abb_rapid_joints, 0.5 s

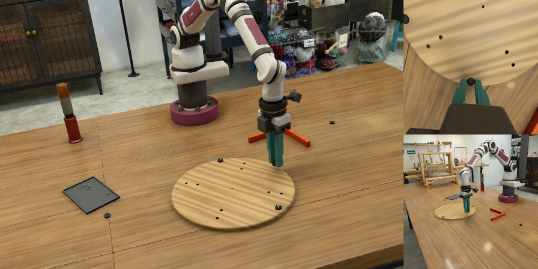R joints -12 51 81 -14 56 69, 466 105 43, -1 2 -100, -95 -31 0, 15. Camera 1395 -280 634, -88 19 -45, 26 96 -10
MoveAbsJ [-12.3,51.4,81.2,-14.0,55.7,68.7], vmax, fine, tool0;
g_MoveTo 15.5;

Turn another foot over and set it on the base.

MoveAbsJ [-12.1,51.5,81.6,-13.9,54.5,69.1], vmax, fine, tool0;
g_MoveTo 13.6;
